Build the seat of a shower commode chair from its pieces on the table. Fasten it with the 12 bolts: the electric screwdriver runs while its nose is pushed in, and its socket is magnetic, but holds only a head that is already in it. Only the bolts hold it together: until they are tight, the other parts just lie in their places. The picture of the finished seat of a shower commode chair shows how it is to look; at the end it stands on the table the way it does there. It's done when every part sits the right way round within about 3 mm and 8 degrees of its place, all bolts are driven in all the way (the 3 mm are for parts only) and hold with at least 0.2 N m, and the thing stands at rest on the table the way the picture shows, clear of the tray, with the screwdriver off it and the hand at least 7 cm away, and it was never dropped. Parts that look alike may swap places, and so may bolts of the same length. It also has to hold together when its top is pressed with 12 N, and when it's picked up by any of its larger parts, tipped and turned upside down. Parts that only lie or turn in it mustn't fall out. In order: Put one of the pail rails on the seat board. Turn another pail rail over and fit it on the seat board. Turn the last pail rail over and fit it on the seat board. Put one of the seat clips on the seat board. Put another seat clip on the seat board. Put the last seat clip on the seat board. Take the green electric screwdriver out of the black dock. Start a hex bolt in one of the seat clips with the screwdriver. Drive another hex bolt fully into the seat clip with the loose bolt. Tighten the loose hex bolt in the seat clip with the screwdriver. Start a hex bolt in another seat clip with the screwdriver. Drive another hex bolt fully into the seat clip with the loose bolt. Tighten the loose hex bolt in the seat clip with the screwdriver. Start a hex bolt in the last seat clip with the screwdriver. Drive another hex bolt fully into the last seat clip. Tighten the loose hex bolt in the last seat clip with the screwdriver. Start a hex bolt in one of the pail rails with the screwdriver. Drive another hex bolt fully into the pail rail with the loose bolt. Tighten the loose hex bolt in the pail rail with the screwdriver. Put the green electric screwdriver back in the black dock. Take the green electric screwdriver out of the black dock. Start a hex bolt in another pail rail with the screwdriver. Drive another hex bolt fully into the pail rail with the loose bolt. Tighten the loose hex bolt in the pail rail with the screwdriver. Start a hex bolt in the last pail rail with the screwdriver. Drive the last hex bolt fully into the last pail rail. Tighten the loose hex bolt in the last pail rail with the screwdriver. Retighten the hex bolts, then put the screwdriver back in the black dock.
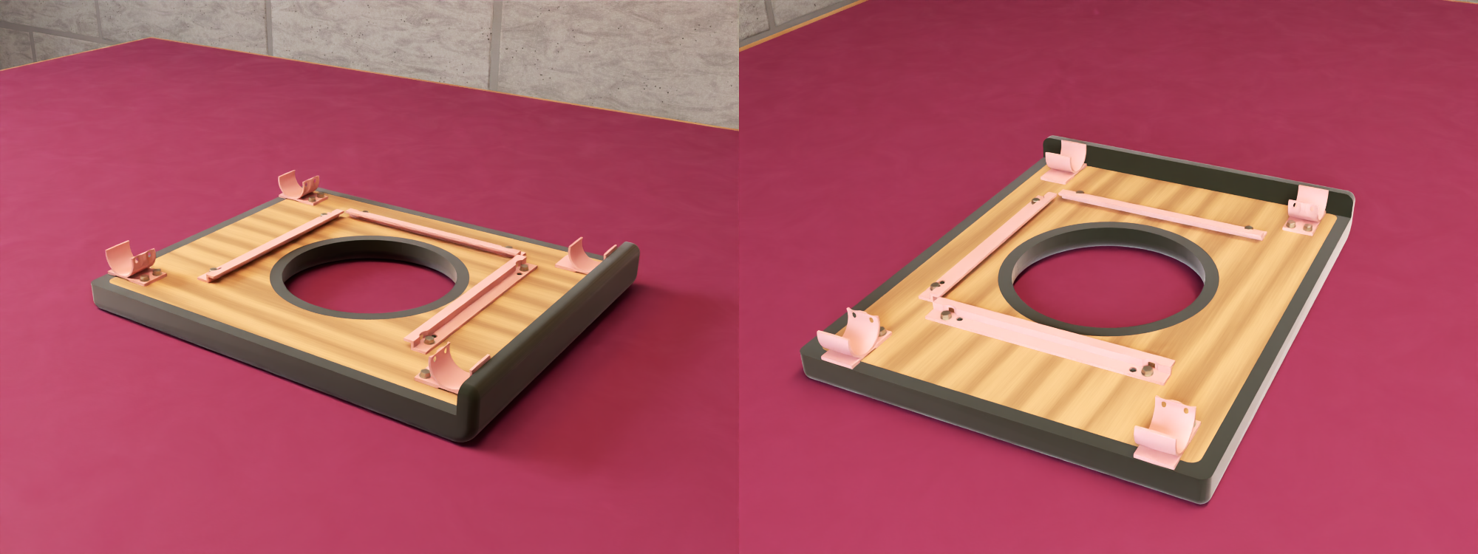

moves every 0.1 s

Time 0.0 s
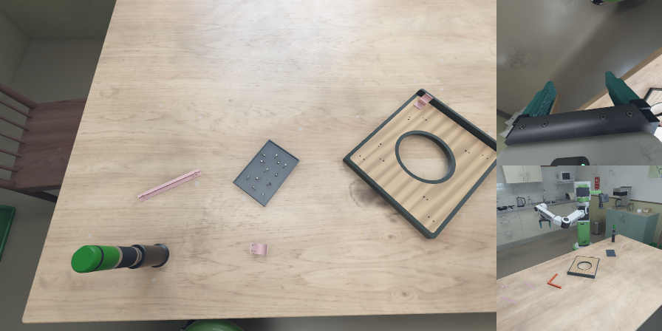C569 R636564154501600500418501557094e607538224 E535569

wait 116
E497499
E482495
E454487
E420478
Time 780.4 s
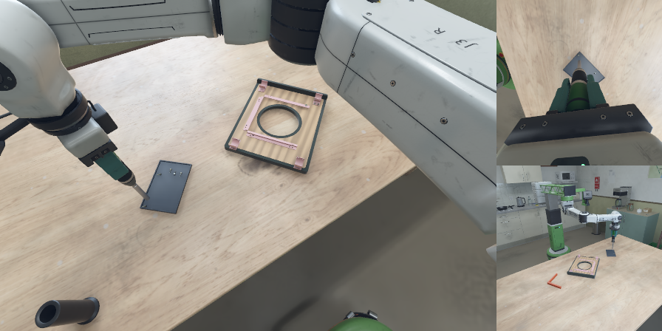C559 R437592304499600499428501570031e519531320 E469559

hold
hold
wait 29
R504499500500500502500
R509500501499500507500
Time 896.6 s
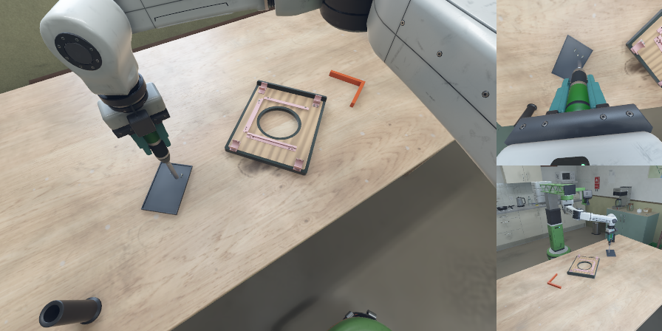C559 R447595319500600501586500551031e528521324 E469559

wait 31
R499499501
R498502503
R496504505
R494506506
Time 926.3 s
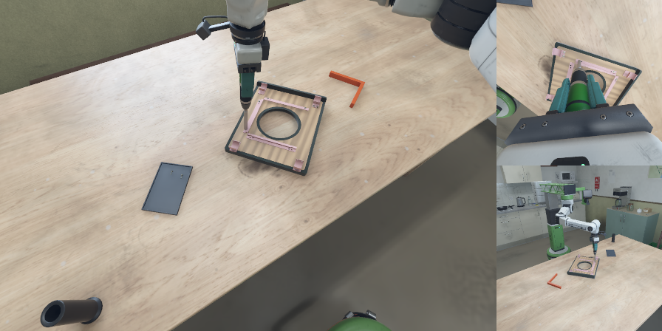C559 R494595363498600498487501599031e569529325 E469559

R499499498
R502499496
hold
R501500499
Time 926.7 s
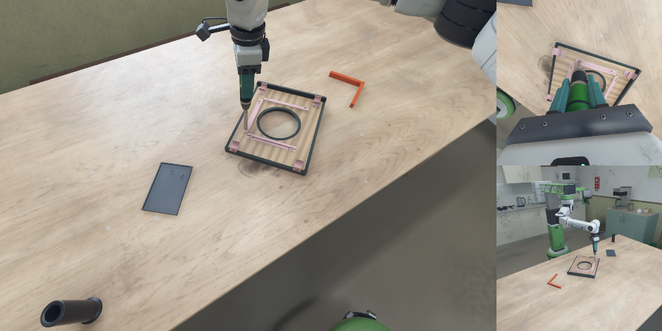C559 R494594362498600500487500599031e569528325 E469559

R500502500
R500503500
R500504500
R500504501
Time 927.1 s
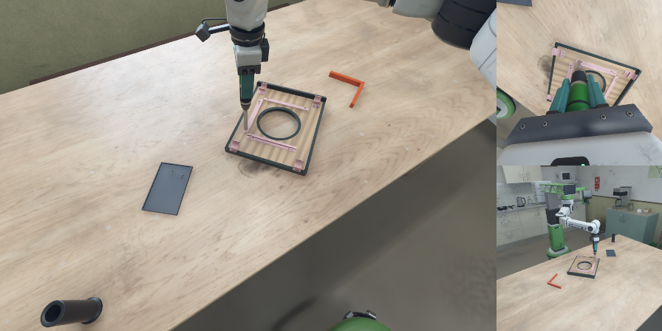C559 R494595362498600500487500599031e569529325 E469559

hold
R500503500
hold
R500503500
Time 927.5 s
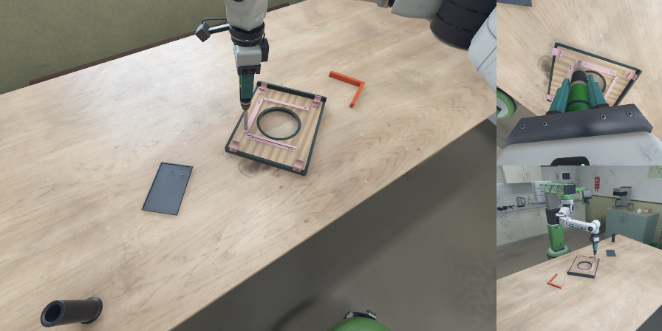C559 R494595363498600499487501599031e569529325 E469559

hold
hold
R500503500
R500504500
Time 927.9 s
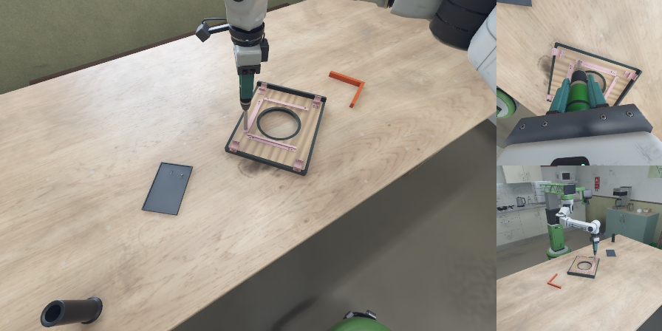C559 R494595363498600499487501599031e568529325 E469559

hold
hold
hold
hold
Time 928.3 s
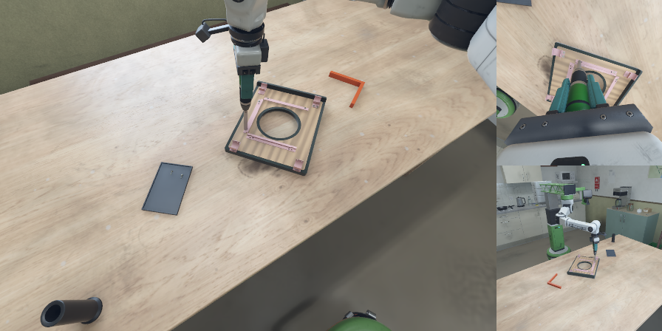C559 R494596363498600499487501599031e568529325 E469559

hold
hold
R499504500
hold
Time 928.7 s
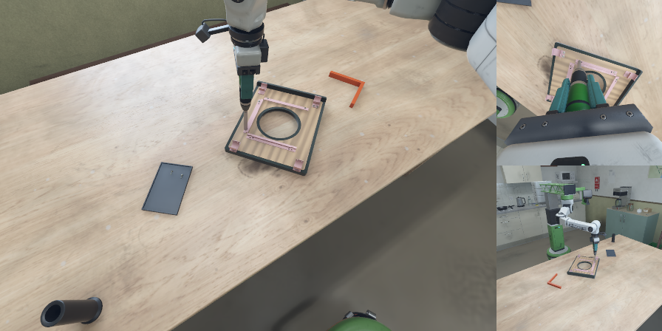C559 R494596363499600499487501599031e568529325 E469559

hold
R500503499
hold
hold
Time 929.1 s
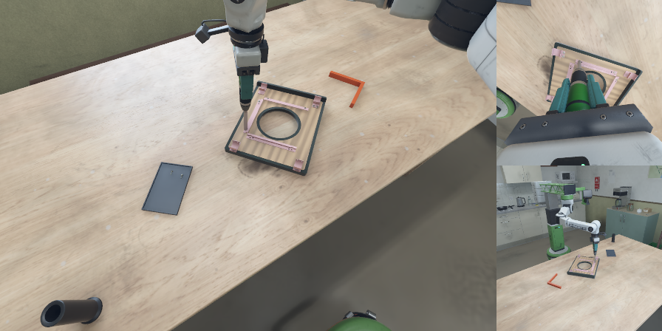C559 R494596363499600499487501599031e568529325 E469559

R500503500
hold
hold
hold
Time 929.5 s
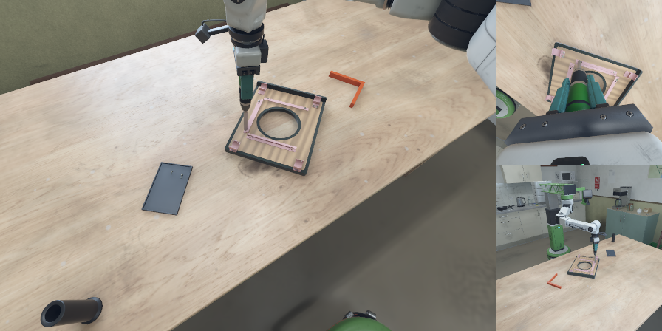C559 R494596363499600499487501599031e568529325 E469559

hold
R500503500
hold
R500504500
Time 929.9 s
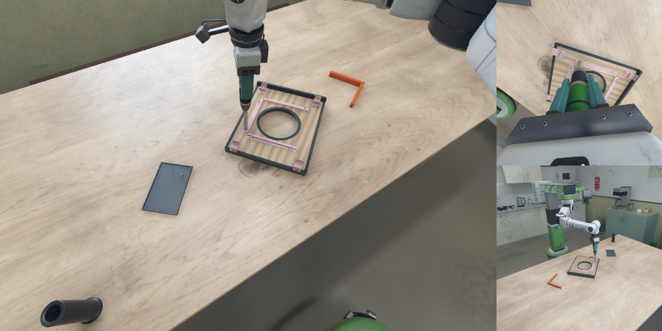C559 R494596363499600499487501599031e568529325 E469559

hold
hold
hold
hold
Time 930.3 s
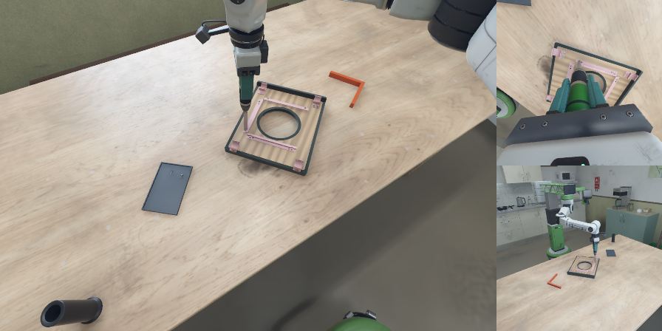C559 R494596363499600499487501599031e568529325 E469559

hold
hold
hold
hold
